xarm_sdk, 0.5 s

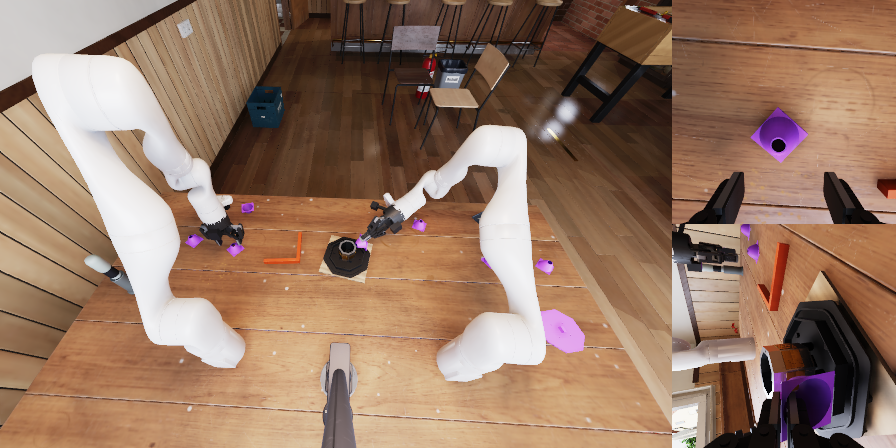R 438 -81 86, -51 77 -38, 21 -32 -92, 4. L 397 413 83, 0 0 -100, 7 -100 0, 63. Camera -85 4 819, 62 3 -79, 5 -100 0
right.set_servo_cartesian([438.2, -80.9, 85.7, -112.5, 0.1, 33.6])
right.set_gripper_position(43)
left.set_servo_cartesian([397.5, 413.3, 82.9, -179.9, -0.2, 3.9])
left.set_gripper_position(626)

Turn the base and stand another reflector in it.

right.set_servo_cartesian([435.9, -75.4, 80.7, -112.5, 0.0, 33.6])
right.set_gripper_position(0)
left.set_servo_cartesian([405.3, 415.7, 67.2, -180.0, -0.1, 24.4])
left.set_gripper_position(614)
